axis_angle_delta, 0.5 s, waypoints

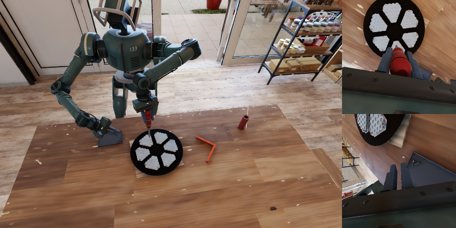R 474 -24 76, -16 66 -73, 65 -49 -58, 10. L 517 183 272, 21 12 -97, 50 -87 0, 30. Base. Camera 1100 282 983, -66 1 -75, -2 100 4

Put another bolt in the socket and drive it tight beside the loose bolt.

right position: -0.2 -0.2 -1.1; rotation: -0.63 0.30 -0.71 38.6
left position: 2.3 10.1 -1.6; rotation: 0.02 -0.05 -1.00 10.7; gripper: 0.0
base: 0.0 0.0 0.0
